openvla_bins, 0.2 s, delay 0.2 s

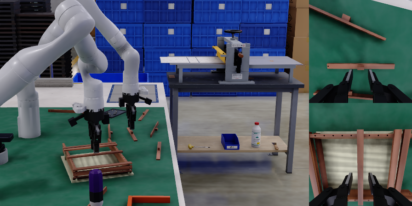R -224 158 1772, 0 97 24, -32 -23 92, 38. L -107 92 2153, 0 97 24, 23 24 -94, 36. Camera 669, 0 -97 -24

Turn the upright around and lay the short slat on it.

128 134 130 128 128 128 113 129 132 129 128 128 128 107
